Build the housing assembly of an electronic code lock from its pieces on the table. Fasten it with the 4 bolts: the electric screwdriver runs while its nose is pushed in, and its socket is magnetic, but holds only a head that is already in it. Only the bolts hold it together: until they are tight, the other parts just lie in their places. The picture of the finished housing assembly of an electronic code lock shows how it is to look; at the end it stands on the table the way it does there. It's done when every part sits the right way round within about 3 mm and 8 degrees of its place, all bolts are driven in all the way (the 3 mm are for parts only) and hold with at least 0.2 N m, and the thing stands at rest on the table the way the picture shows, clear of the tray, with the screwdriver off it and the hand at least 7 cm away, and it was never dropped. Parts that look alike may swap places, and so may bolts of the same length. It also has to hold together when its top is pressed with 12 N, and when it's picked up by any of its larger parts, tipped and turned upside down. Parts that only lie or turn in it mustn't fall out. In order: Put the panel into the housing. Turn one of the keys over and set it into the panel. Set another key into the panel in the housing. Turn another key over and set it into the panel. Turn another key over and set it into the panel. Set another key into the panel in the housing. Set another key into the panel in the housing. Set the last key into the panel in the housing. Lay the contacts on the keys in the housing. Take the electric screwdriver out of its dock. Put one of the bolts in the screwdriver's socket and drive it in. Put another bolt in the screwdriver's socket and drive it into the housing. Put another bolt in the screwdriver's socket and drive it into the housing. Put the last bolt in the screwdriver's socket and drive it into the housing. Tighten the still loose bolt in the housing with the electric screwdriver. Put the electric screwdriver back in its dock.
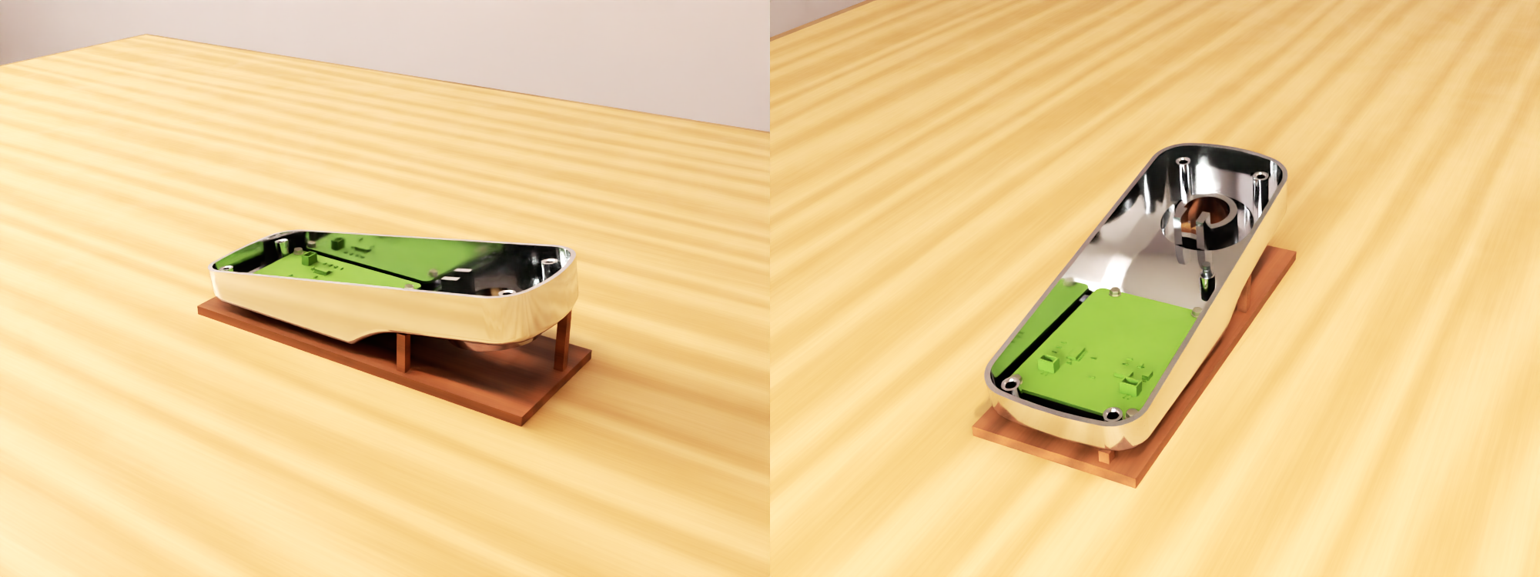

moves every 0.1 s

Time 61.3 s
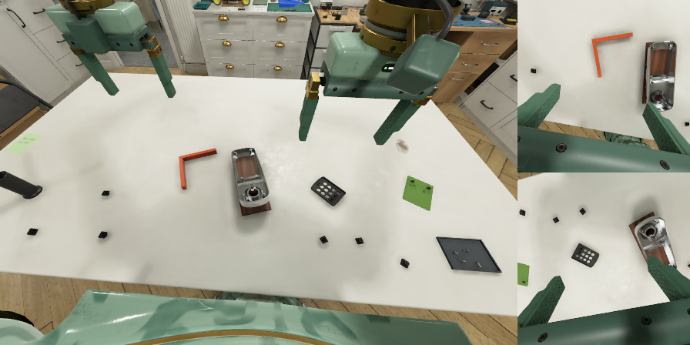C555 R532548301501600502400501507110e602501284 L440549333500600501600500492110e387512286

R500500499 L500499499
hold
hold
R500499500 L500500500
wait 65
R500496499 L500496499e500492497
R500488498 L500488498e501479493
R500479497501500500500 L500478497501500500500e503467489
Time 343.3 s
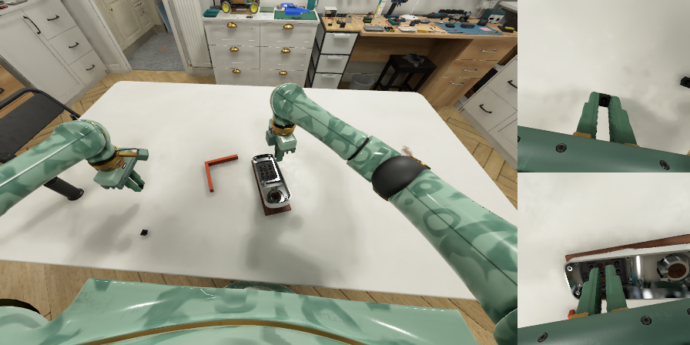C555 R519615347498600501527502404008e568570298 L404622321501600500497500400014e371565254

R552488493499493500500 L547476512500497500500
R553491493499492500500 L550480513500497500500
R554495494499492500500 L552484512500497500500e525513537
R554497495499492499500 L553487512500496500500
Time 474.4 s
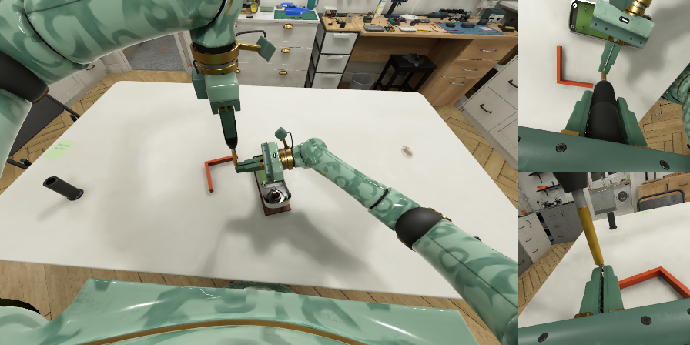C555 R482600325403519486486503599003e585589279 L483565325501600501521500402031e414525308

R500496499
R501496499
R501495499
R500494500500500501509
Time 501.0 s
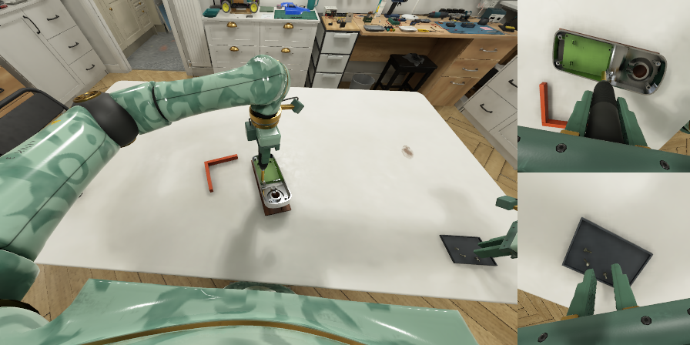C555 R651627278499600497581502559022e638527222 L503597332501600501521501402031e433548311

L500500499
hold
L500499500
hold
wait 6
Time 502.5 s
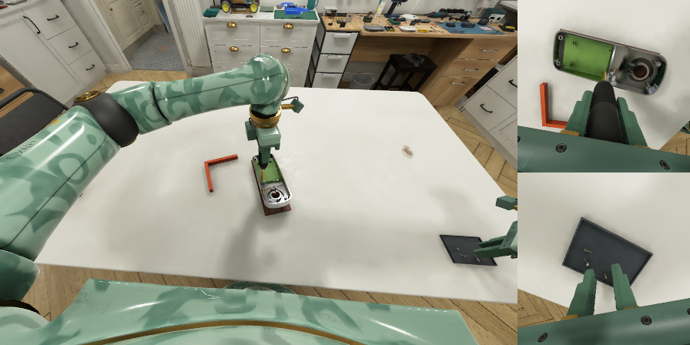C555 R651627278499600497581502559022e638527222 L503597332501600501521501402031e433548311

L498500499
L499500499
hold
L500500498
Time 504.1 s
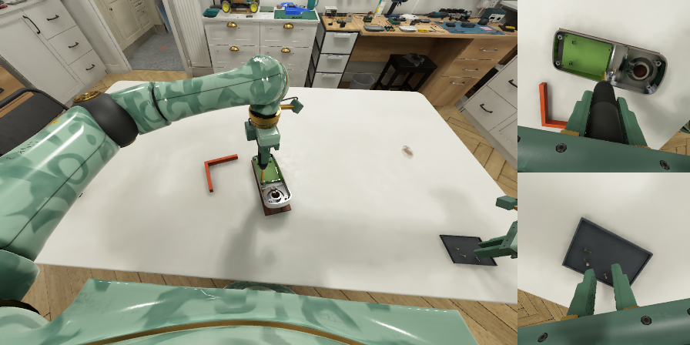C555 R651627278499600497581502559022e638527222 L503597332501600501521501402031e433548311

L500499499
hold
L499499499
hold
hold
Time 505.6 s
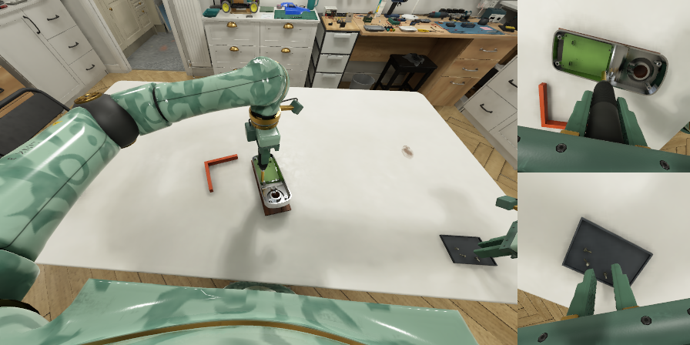C555 R651627278499600497581502559022e638527222 L503598332501600501521500402031e433549311

L500500499
hold
L500500499
hold
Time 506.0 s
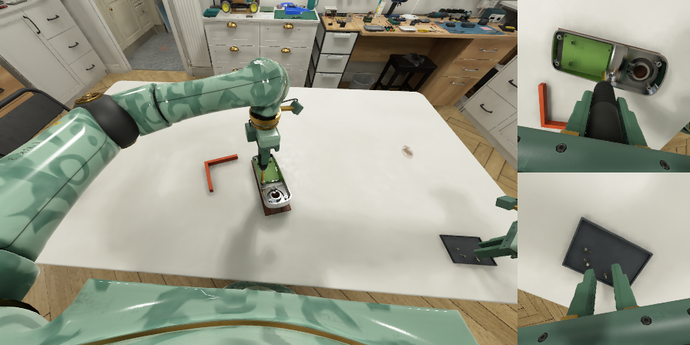C555 R651627278499600497581502559022e638527222 L503598332501600501521501402031e433549311

L500499500
hold
hold
L499499499
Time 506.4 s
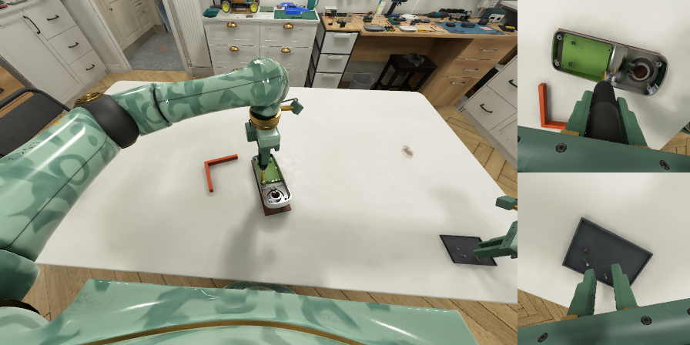C555 R651627278499600497581502559022e638527222 L503598332501600501521500402031e433549311

hold
L500499499
hold
hold
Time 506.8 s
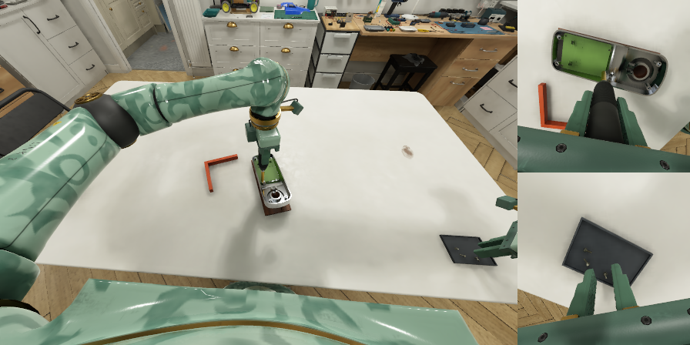C555 R651627278499600497581502559022e638527222 L503598332501600501521501402031e433549311

hold
L499499500
L499499501
hold
L499499500
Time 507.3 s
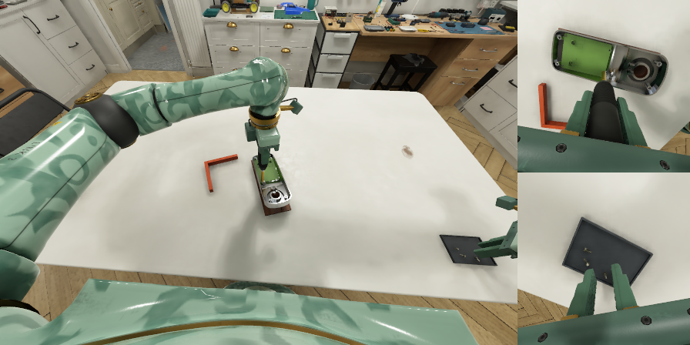C555 R651627278499600497581502559022e638527222 L503598333501600500521500402031e433549311

L499499499
L499499498
hold
L500499498
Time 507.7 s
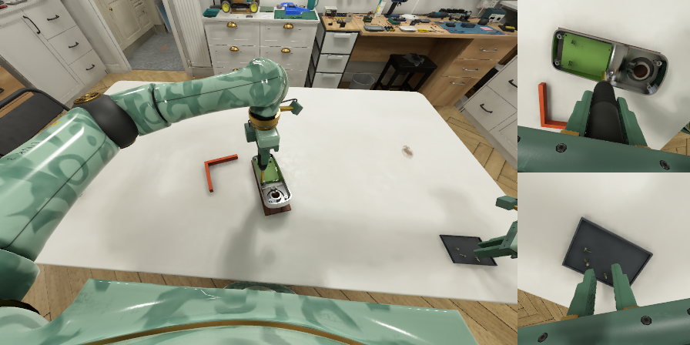C555 R651627278499600497581502559022e638527222 L502598332501600501521501402031e433549311

L501499499
L501499499
L501499499
hold
L501499500
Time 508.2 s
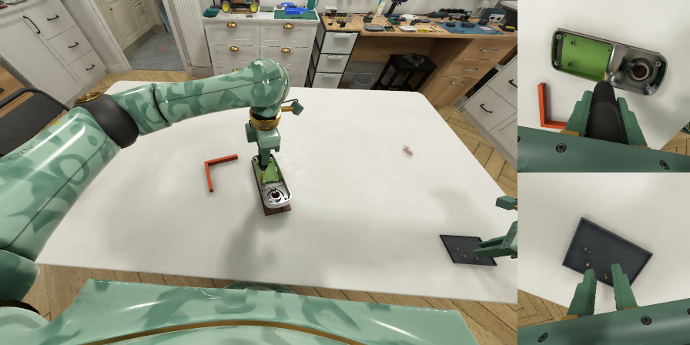C555 R651627278499600497581502559022e638527222 L503598332501600501521501402031e433549311

L500499501
hold
hold
L499499500
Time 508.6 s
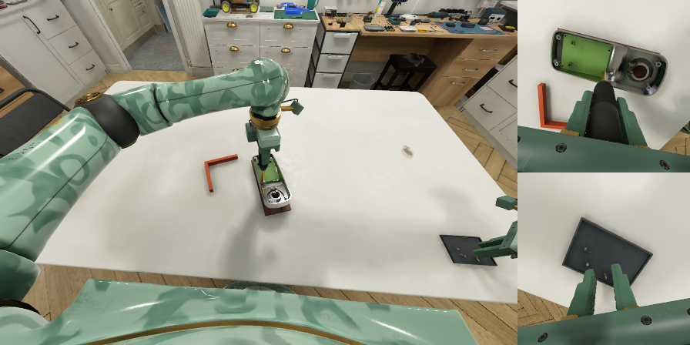C555 R651627278499600497581502559022e638527222 L503598332501600500521500402031e433549311

hold
hold
L499499499
hold
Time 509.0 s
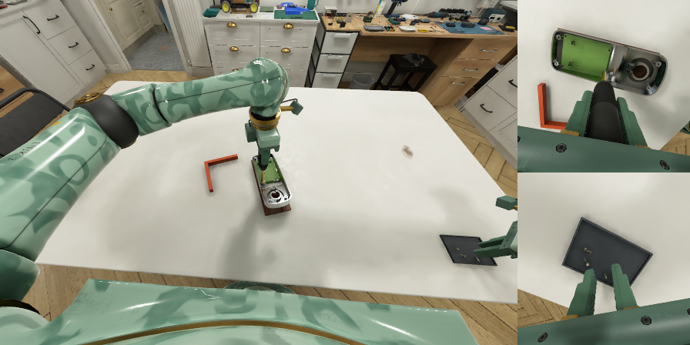C555 R651627278499600497581502559022e638527222 L503598332502600501521500402031e433549311

hold
hold
hold
hold
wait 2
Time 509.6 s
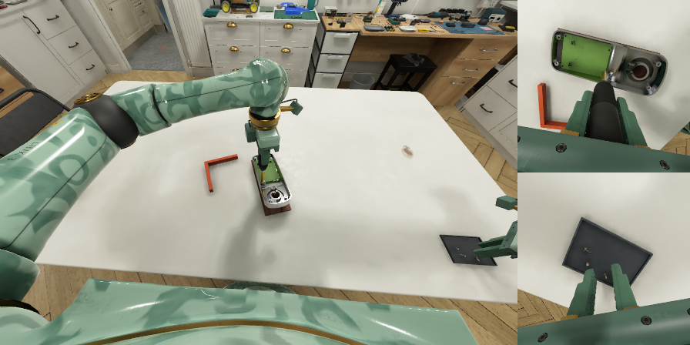C555 R651627278499600497581502559022e638527222 L503598332502600501521500402031e433549311

hold
L499500500
L499502500
L499504500
L499505500
hold
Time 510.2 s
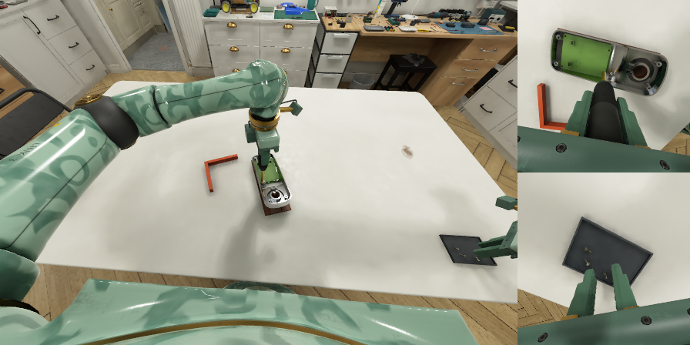C555 R651627278499600497581502559022e638527222 L503599332502600501521500402031e433549311

hold
L499503499
hold
L499503500
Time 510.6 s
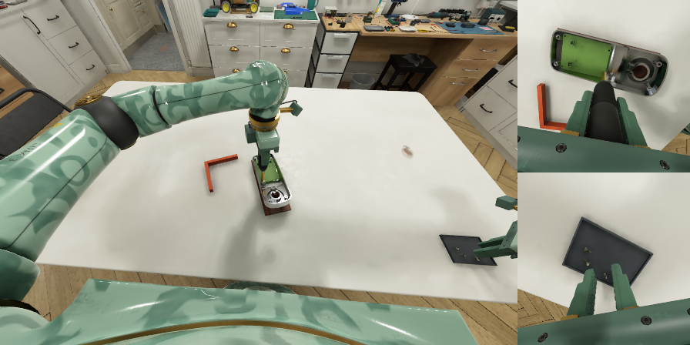C555 R651627278499600497581502559022e638527222 L503599332502600501521501402031e433550311

hold
L499503500
hold
hold
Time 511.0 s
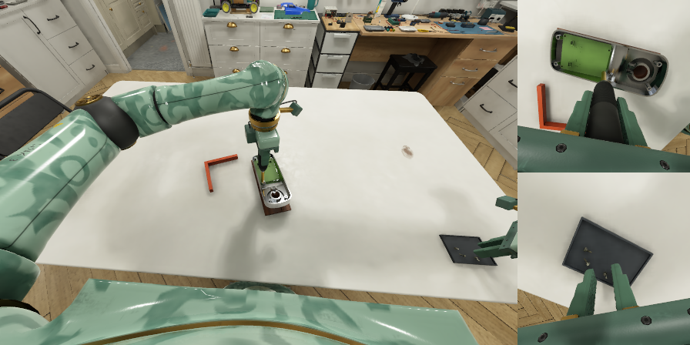C555 R651627278499600497581502559022e638527222 L503599332502600501521500402031e433550311

hold
L499503500
hold
hold
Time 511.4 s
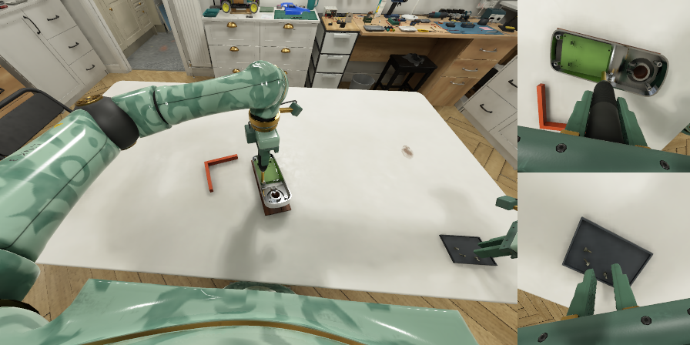C555 R651627278499600497581502559022e638527222 L503599332502600501521500402031e433550311

hold
L499502500
L499500500
L499499500
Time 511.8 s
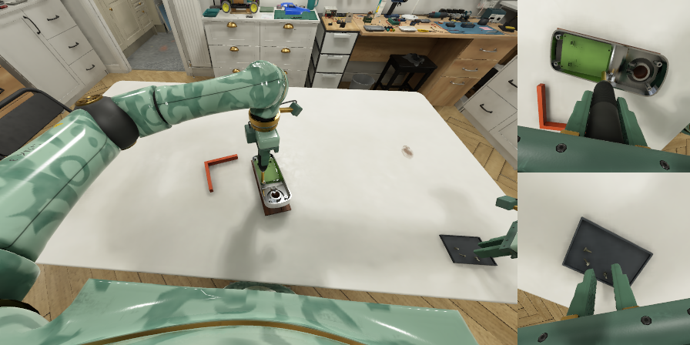C555 R651627278499600497581502559022e638527222 L503599332502600501521500402031e433549311

L499499499
L499499499
hold
hold
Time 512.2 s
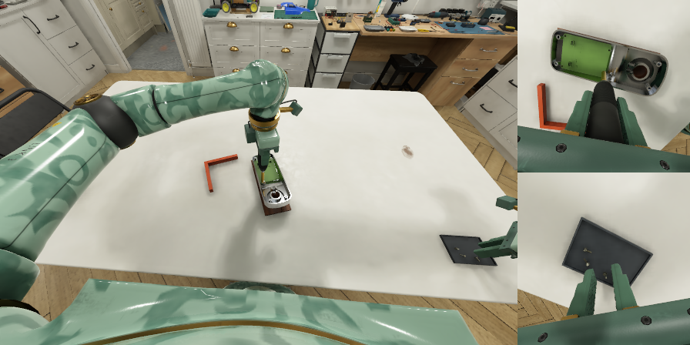C555 R651627278499600497581502559022e638527222 L502599332502600501521501402031e432549311

hold
hold
hold
hold
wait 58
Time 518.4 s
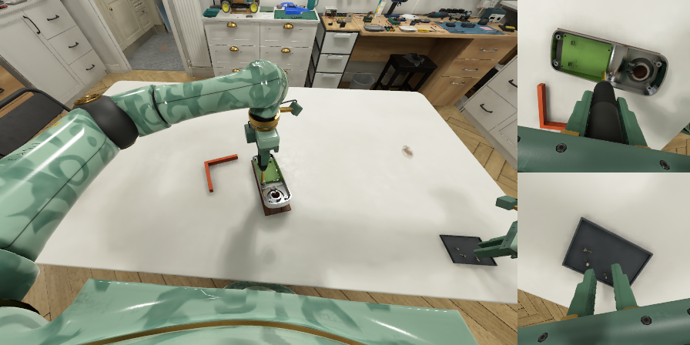C555 R651627278499600497581502559022e638527222 L502599332502600501521501402031e432549311

hold
hold
hold
hold
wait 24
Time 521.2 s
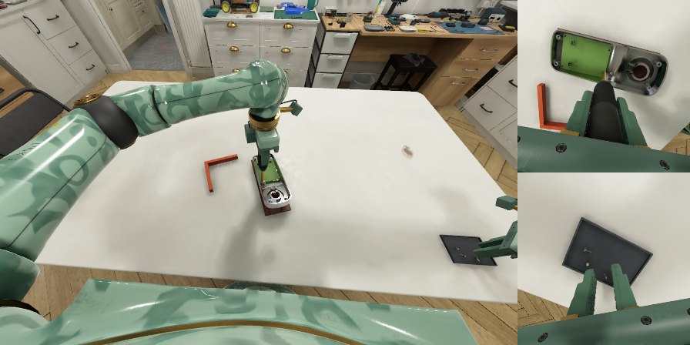C555 R651627278499600497581502559022e638527222 L502599332502600501521501402031e432549311

hold
hold
hold
hold
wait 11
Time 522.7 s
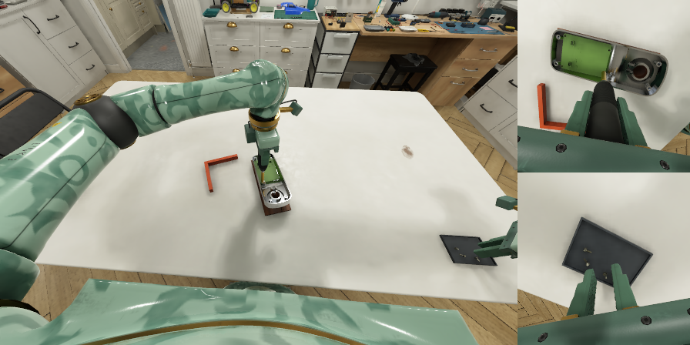C555 R651627278499600497581502559022e638527222 L502599332502600501521501402031e432549311

hold
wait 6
R500499499500500500497
R501502497500501500496 L499497500
R502507495 L499493500
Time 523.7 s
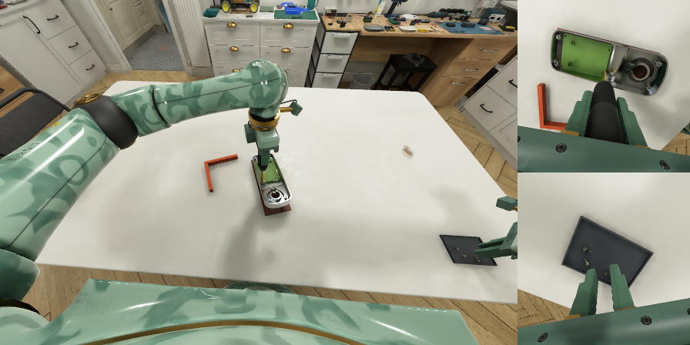C555 R652628277499600497581502558018e638527222 L502598332502600501521500402031e432549311

R502512495500502500497 L499485499
R501514496500502500500 L500477499
R500513498500502500497 L499466499
R500509499 L497456499
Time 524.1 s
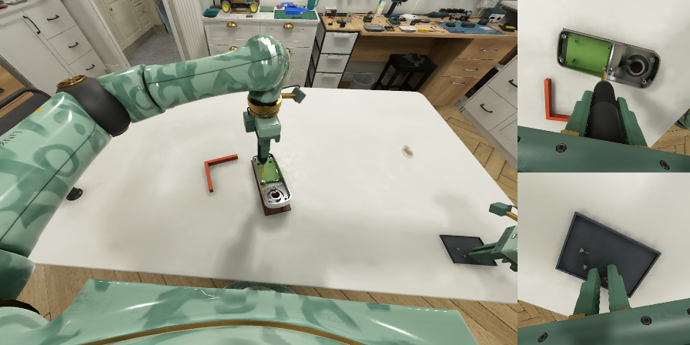C555 R652634276499600497583503556012e639530223 L502588332501600501521501402031e432542312

R500506499501500499497 L491452497
R500503499 L485453494e487468498
R499501500500500500500 L474462490
R500500500 L464473488
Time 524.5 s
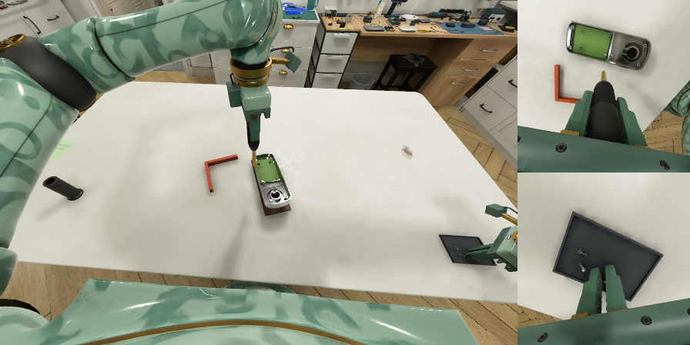C555 R652636276499600497583502556007e639531224 L494571329501600501521501402031e426530311

L464484488
L471489490
R500500499500500500506 L481491493499500501500
L490491496
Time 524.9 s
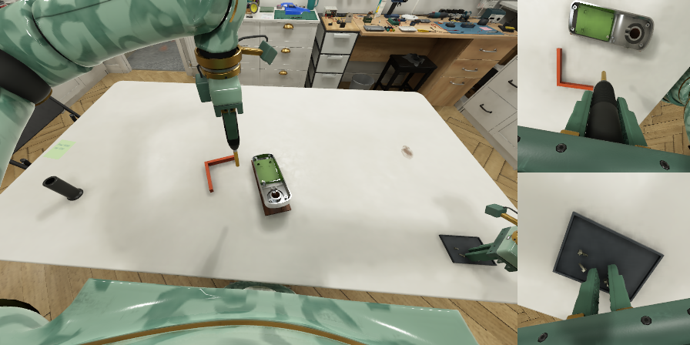C555 R652636276499600497583502556013e639531224 L484567326501600501521500402031e415525308

R500500500500500500497 L495492498
R500499500 L498494499
hold
hold
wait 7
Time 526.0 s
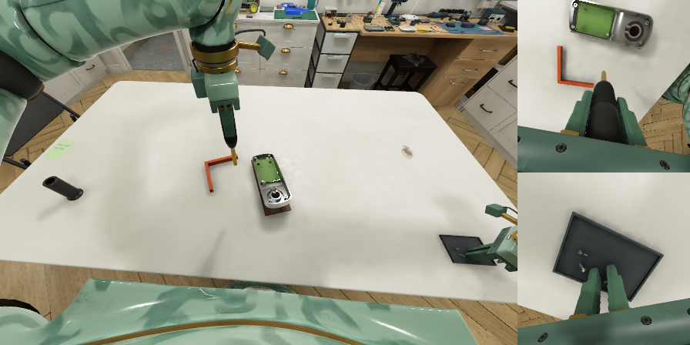C555 R652636276499600497583502556010e639531224 L483565325501600500521500402031e414523307

hold
hold
R499500499500500500497
hold
hold
R500499500
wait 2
